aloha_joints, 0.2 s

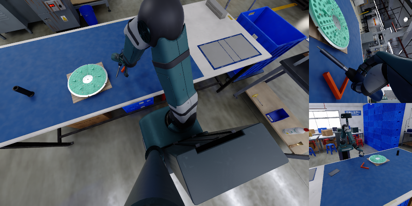R joints -22 23 125 -26 -37, 593 204 140, 53 -18 -83, 60 76 22, 24, tips 15 27 124, 22 66 125, 5 67 125. Torso joints 556. Base. Camera -7 155 721, 34 -12 -93, -33 -95 0
[-0.381, 0.407, 2.173, -0.459, -0.653, 0.25, 0.015, 0.027, 0.124, 0.022, 0.066, 0.125, 0.005, 0.067, 0.125, 0.556, 0.000, 0.000, 0.000]

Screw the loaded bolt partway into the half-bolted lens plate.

[-0.434, 0.429, 2.162, -0.569, -0.822, 0.10, 0.018, 0.051, 0.116, 0.021, 0.051, 0.120, 0.004, 0.060, 0.122, 0.556, 0.000, 0.000, 0.000]
